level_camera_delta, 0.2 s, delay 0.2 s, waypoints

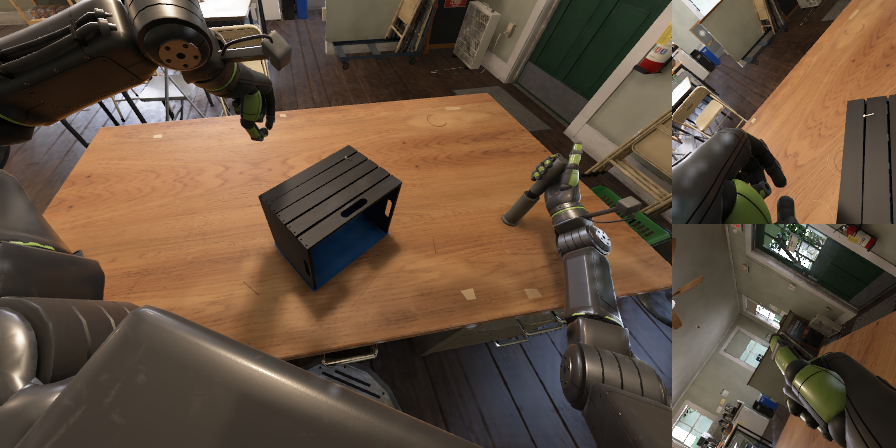R 485 399 493, -63 -20 75, 77 -1 64, 0, tips 67 94 79, 22 49 85, 5 45 81, -12 43 77, -30 55 80. L -130 276 412, 2 100 1, -18 1 -98, 2, tips 18 -35 106, 18 -60 108, 6 -44 74, -10 -40 66, -21 -39 59. Base. Camera 594, 0 81 59, 100 0 0

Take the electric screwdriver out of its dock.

R498500500501499500500t497501501i500499496m500499496r500499497l500500500 L500500501500500500499t500500501i500501500m499500500r499500500l500500500 B500500500
